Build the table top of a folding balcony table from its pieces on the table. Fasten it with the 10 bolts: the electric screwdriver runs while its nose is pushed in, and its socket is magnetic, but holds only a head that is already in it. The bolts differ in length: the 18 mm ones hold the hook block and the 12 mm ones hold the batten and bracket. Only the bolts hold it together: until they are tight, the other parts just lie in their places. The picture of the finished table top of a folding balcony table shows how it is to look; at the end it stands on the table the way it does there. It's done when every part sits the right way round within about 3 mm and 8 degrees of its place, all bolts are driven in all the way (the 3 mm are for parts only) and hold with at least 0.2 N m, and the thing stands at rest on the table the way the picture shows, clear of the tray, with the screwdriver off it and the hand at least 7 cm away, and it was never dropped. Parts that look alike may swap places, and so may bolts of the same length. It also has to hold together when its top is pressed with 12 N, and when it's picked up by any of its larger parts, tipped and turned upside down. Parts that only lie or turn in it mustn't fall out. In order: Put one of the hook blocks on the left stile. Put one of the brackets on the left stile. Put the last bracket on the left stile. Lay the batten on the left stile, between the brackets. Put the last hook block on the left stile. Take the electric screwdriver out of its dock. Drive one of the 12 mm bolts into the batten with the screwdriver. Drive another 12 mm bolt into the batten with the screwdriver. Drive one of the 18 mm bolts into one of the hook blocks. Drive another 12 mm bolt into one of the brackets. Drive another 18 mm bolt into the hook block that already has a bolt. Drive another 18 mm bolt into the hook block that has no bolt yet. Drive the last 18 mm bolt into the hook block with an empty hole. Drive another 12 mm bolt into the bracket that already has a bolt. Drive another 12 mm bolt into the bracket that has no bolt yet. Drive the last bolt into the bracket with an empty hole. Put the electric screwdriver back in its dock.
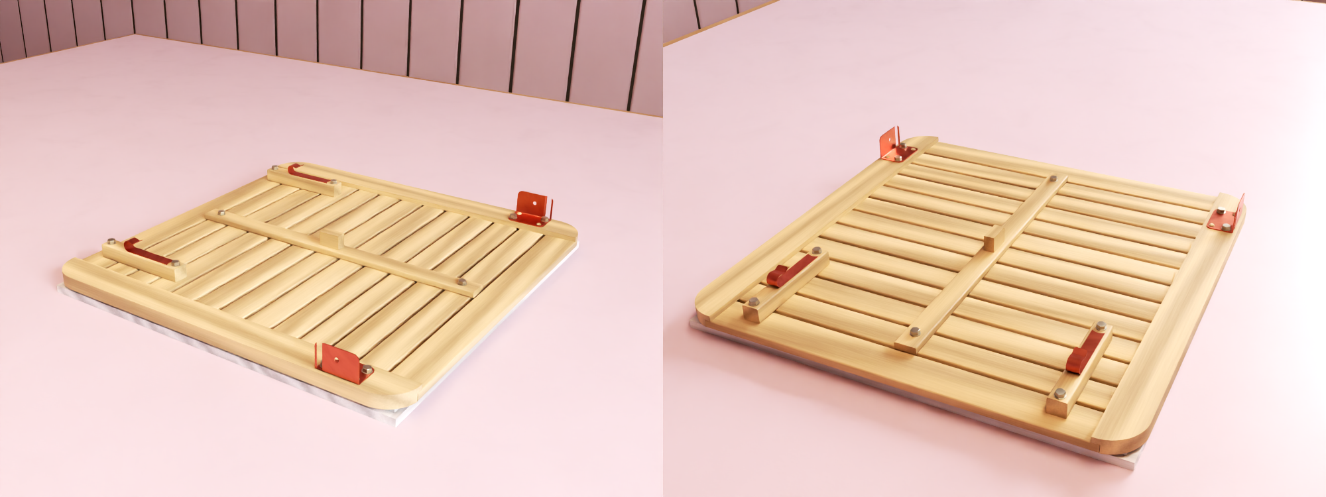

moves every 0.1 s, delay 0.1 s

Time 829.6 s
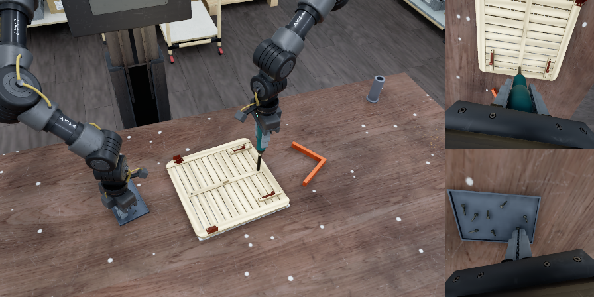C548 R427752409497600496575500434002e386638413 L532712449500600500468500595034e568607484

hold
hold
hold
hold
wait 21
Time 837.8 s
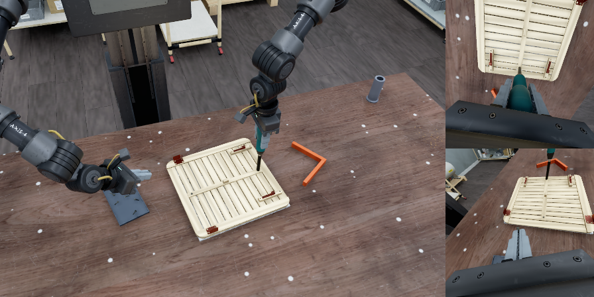C548 R449723427560557556570498428002e361643414 L531713449500600500468500595034e567608483

R527484521520501481500 L501504500
R524486519515501486500
R520489515510500491500
R515492511506500495500
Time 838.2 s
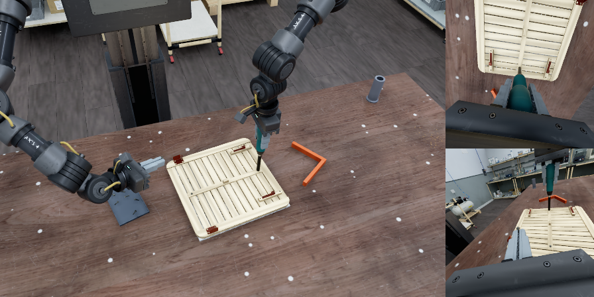C548 R460716436571523567569499427002e366656420 L532713449500600500468500595034e567608483

R509495506503500497500 L500504500
hold
hold
hold
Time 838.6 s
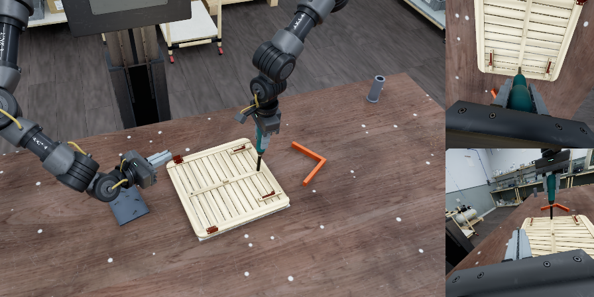C548 R463714438571518568569500427002e367658421 L531714449500600500468500595034e567608483

hold
L500504500
hold
hold
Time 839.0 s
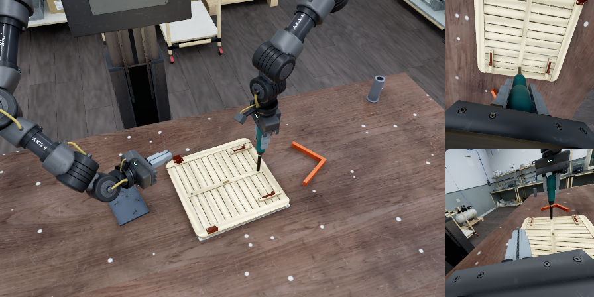C548 R463714438571518568569500427002e367658421 L531714449500600500468500595034e567609483

hold
L500504500
hold
hold
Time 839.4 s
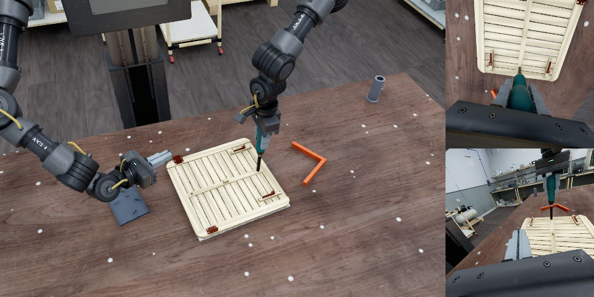C548 R463714438571518568569500427002e367658421 L531714449500600500468500595034e567609483

hold
hold
hold
L501504500
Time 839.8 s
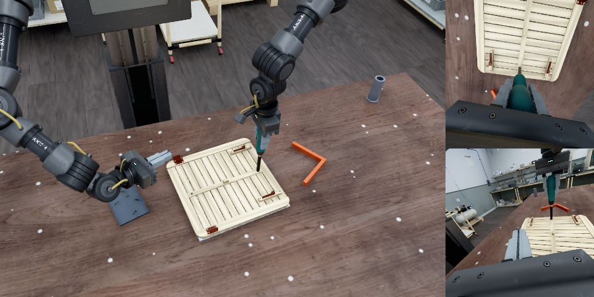C548 R463714438571518568569500427002e367658421 L531714449500600500468500595034e567609483

hold
hold
hold
hold
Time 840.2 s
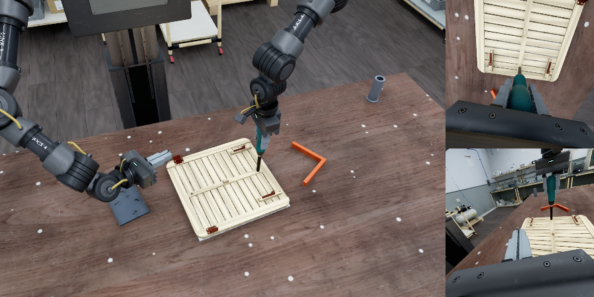C548 R463714438571518568569500427002e367658421 L531714449500600500467500595034e567609483

hold
hold
hold
hold
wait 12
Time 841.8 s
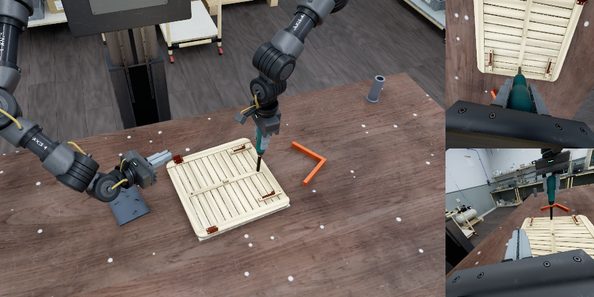C548 R463714438571518568569500427002e367658421 L531714449500600500468500595034e567609483

hold
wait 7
L500501500500498500500
L500498500500496500500
L500495500500496500500
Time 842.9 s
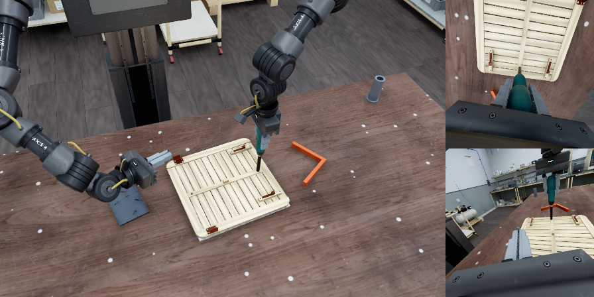C548 R463714438571518568569500427002e367658421 L531714449500600500467500594034e567609483

L500493500
L500492500
hold
hold
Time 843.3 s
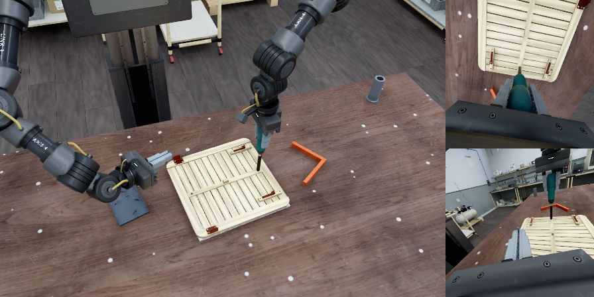C548 R463714438571518568569500427002e367658421 L532712449500600500464500593034e568607484

hold
hold
hold
hold
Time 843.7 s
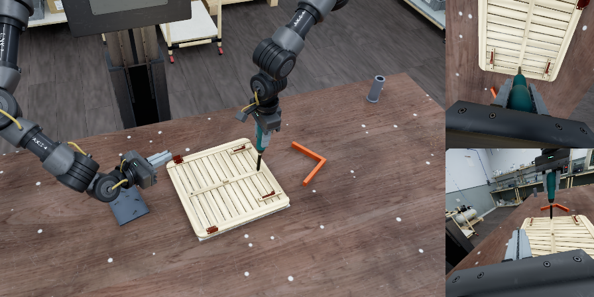C548 R463714438571518568569500427002e367658421 L532712449500600500464500593034e568607484

hold
R500500500
hold
hold
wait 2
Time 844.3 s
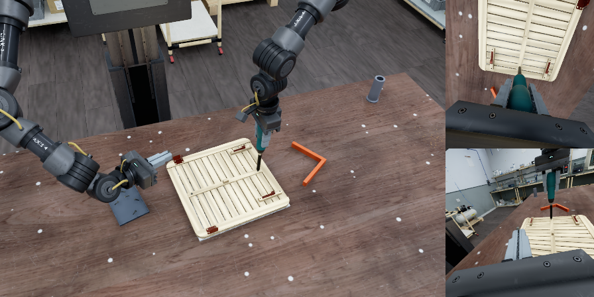C548 R463715438571518568569500427002e367658421 L532712449500600500464500593034e568607484

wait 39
L500495500
L500489500e500490500
Re500500500 L499480500500499500500
L497472501500498500500
L491464500500495500500e498476500
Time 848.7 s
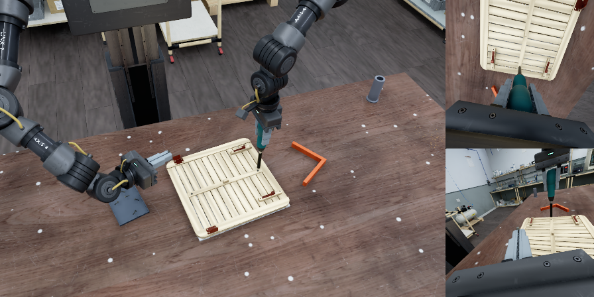C548 R463715438571518568569500427002e367658421 L531707449500600500463500593034e568603485

Re499499499 L482455496500491500500
L471455494500486500500
L463458495500483499500
L457460494500480499500e475473479
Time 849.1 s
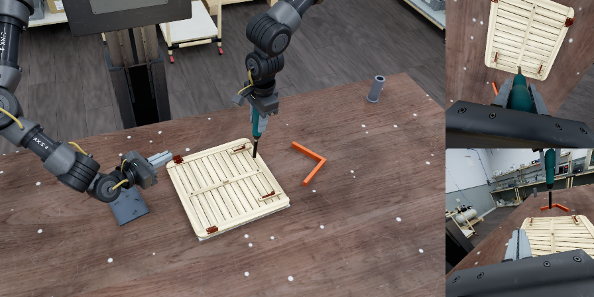C548 R463715438571518568569500427002e367658421 L524691448500600500451500587034e564593482

L454465494500478500500
L452469493500476500500
R500500501 L450471494500475500500
L449473493500474500500e462478477
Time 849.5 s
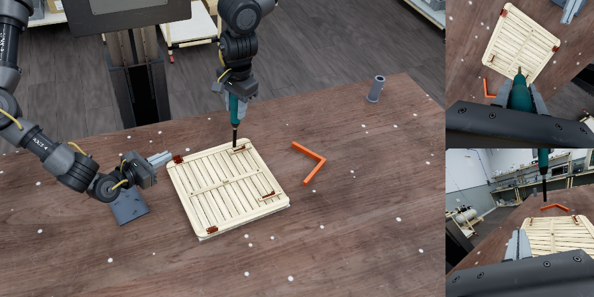C548 R463715438571518568569500427002e367657421 L509680446500600500430500572034e556586475

L449476493500473501500e458471479
L448478492500473501500
L447481492500473500500
L448486492500473500500e455492481
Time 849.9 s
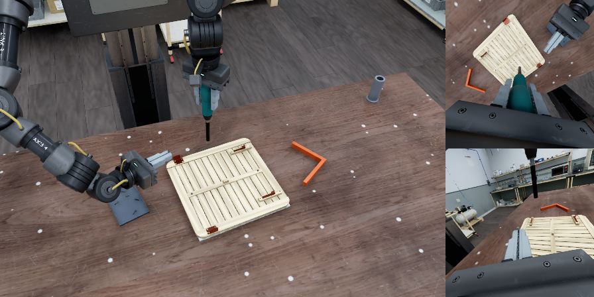C548 R463714438571518568569500427002e367657421 L489670443500600500410500543034e540577466

L451490492500475500500
L457496493500478500500
L464501494500482500500
L475507495499487500500
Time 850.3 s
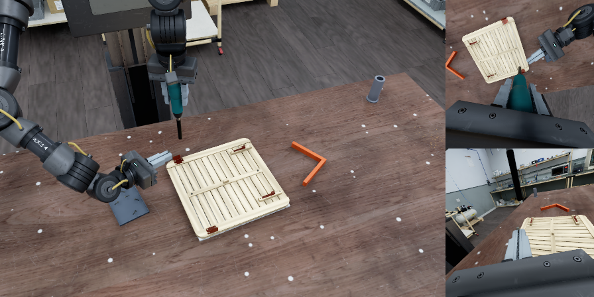C548 R463715438571518568569500427002e367657421 L470666440500600501401500511034e524575459

L486510497499492501500
L494512499500496501500
L498510500
L500506500
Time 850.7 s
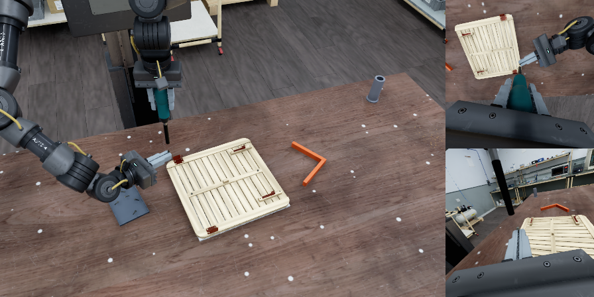C548 R463715438571518568569500427002e367657421 L463671439499600501400499498034e517579456

hold
hold
hold
L500499500
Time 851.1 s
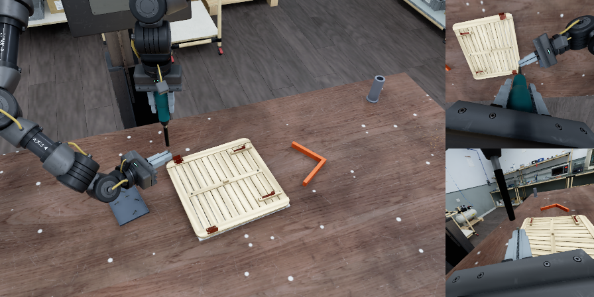C548 R463715438571518568569500427002e367657421 L463672439499600501400499498034e518580455

hold
hold
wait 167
L500500500
L501502497
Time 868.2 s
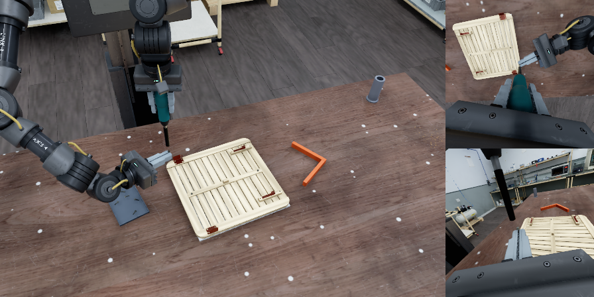C548 R463715438571518568569500427002e367657421 L463672439499600501400499498034e517580455

L501505495
L501506496
L500506498
L500505500
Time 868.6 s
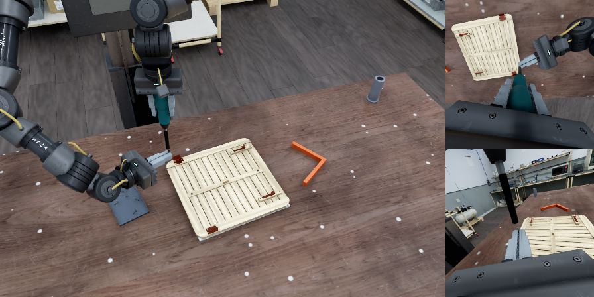C548 R463715438571518568569500427002e367657421 L463674437499600501400499498034e517582455

L500504501
L501503501
L501503500500502500500
L500502500500508500500
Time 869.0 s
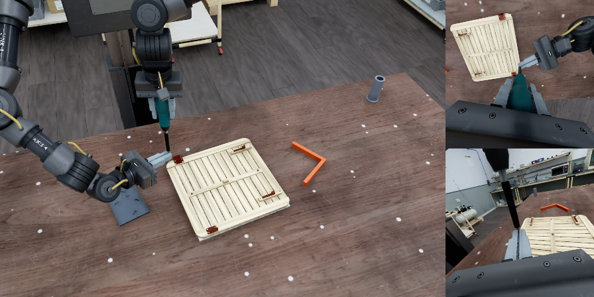C548 R463715438571518568569500427002e367657421 L463676437499600501400499498034e517583454

L499500500500517500500
L499499501499528500500e496492501
L499499501499536500500
L500499502500541500500
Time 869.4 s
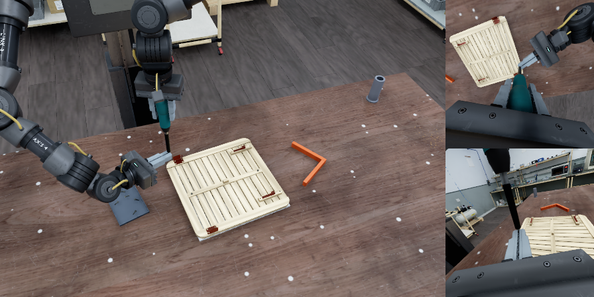C548 R463715438571518568569500427002e367657421 L463676437499600500403499524034e516581455

L500499501500544500500
R500499500 L500500501500545500500
L499500500500546501500
L500499500500546500500e495490502
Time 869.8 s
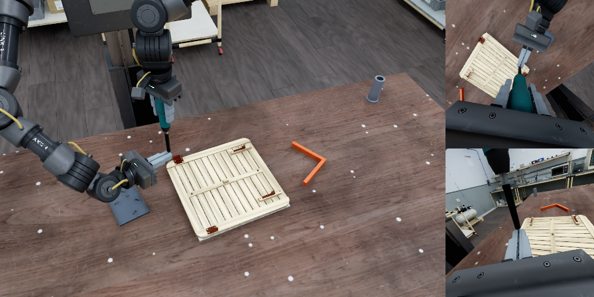C548 R463715438571518568569500427002e367657421 L463677437499600500432499574034e515579455

L500499501500546500500
L500500501499546500500
L500500501500545500500
L501500500500544500500
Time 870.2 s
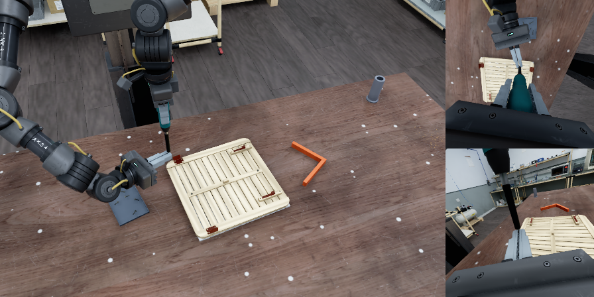C548 R463715438571518568569500427002e367657421 L463677437499600500480499598034e514576456

L500500500500543501500e495491503
L500500501499543500500
L500499501499536500500
L500499501500516500500
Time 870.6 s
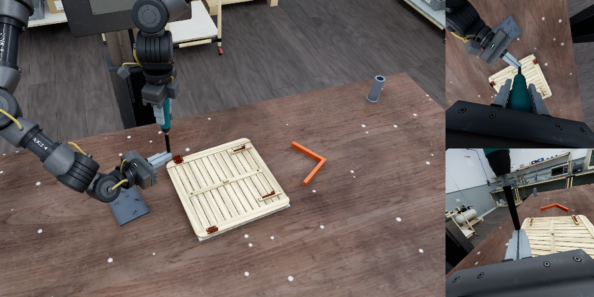C548 R463714438572518568569500427002e367657421 L463677438499600501543500590034e512573457

L500500500500498500500
L500500500500490500500
L500500500500491500500
L500498500
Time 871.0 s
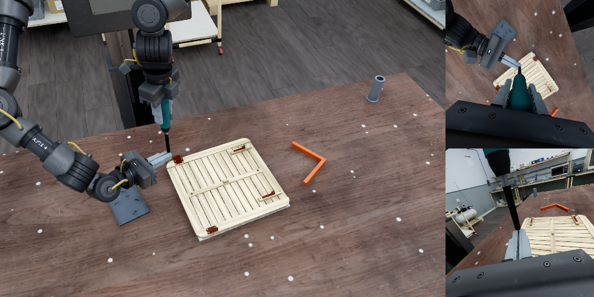C548 R463714438571518568569500427002e367657421 L463677438499600501545500589034e512573457

hold
hold
hold
L500498500
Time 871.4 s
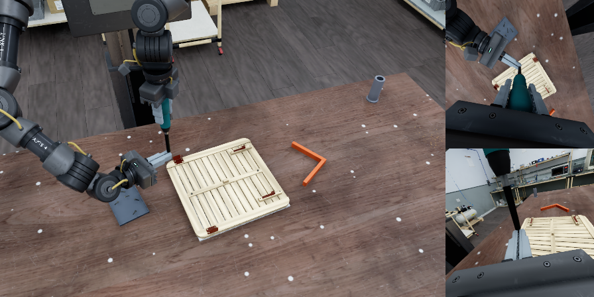C548 R463714438571518568569500427002e367657421 L463677437499600501542500591034e512573457

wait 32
R500501501500500500514
R500501501500500500508
hold
hold
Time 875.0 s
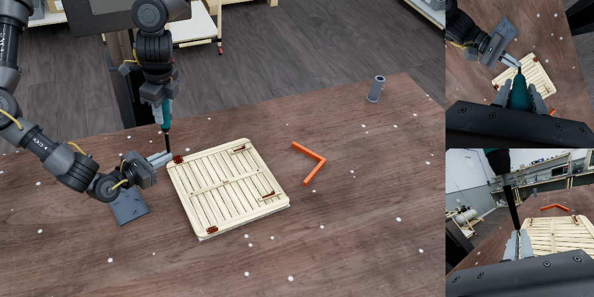C548 R463715438572517568569500427013e367658421 L463677437499600501542500591034e512573457

hold
hold
R498499498
R493499494
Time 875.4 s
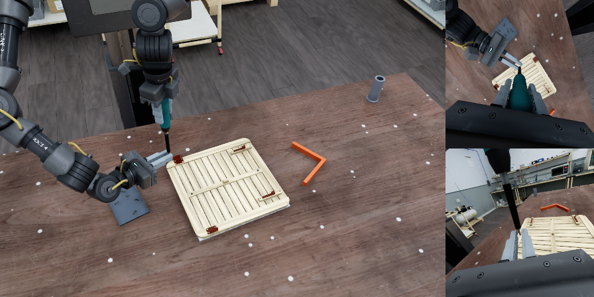C548 R463715438571517568569500427010e367657421 L463676437499600501542500591034e512573457

R486500488499500501500 L500496501
R479502482497500503500 L501491502500499500500
R473504479493500507500 L507488505500497500500
R469507479487500513500 L515489510500493500500
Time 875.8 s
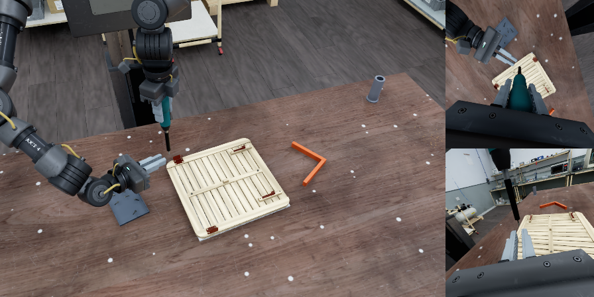C548 R456715432571523567569500427010e363653419 L464674438499600501540500592034e513571458

R468511482481500518500 L525493516500490500500
R469512486477500522500 L534499522500486499500
R471513488475500525500 L541505527500483499500
R473514489474500526500 L544510529500481500500e541504515
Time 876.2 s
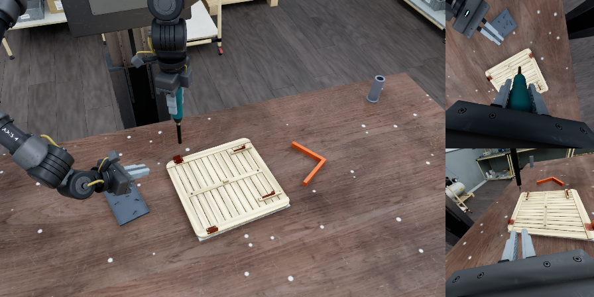C548 R445719426563553558569498427010e357643415 L473673444499600500527500596034e521570460

R474515490474499526500 L545514530500481500500
R475515491474499526500 L546518530501481500500
R476515492474499526500 L546522530501482499500
R476515493475499526500 L544526529500482499500
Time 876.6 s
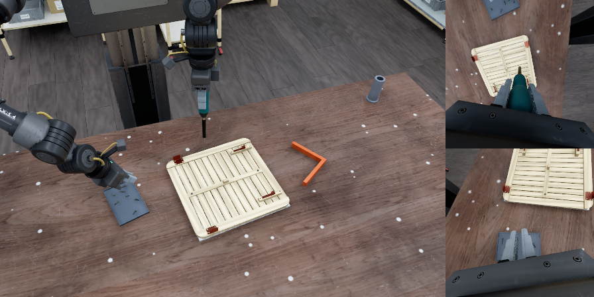C548 R435725423538586534570497429010e357630410 L491679455499600500502500600034e538573466

R477516493475499526500 L540530526500483499500
R476517493475499526500 L536535524500484500500e538539517
R477519493475499526500 L529536518500488500500
R478522494476499526500 L522536513500491500500e524541511
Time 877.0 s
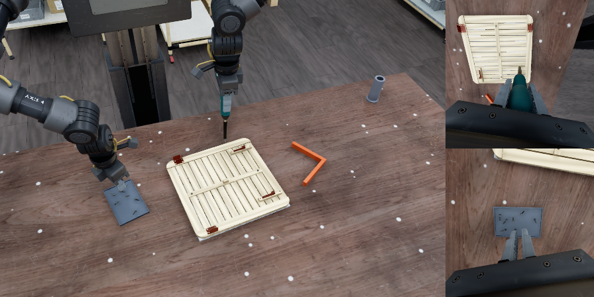C548 R425732419502600499572498430010e376625409 L507694466499600500478500598034e556589474

R481525495478499524500 L513531508500494500500e517539508
R485528497482500519500 L506524504
R490527499487500513500 L502517502
R495524501 L499511501
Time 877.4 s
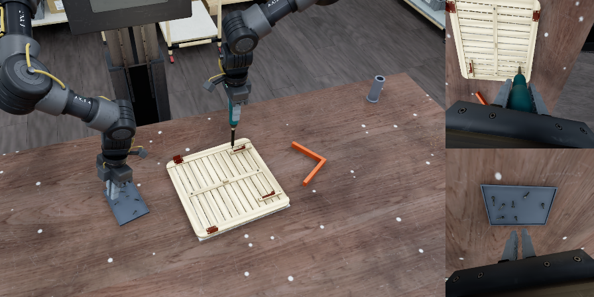C548 R419741418478595476573500431010e394631413 L511703468499600500473500596034e561599476

R498519502497500503500 L498505500
R499514502 L498502500
R500508502500500500500
R500503500 L500499501
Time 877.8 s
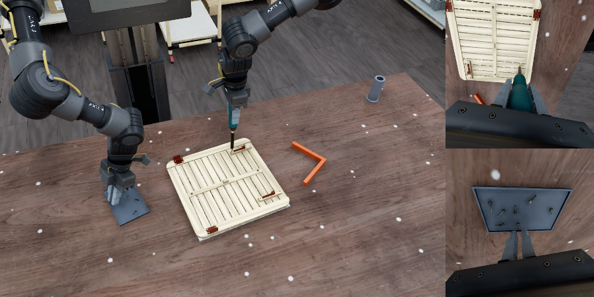C548 R419748418474593473573500431010e400638418 L510706468499600500473500596034e561603476

R500501500
hold
hold
hold
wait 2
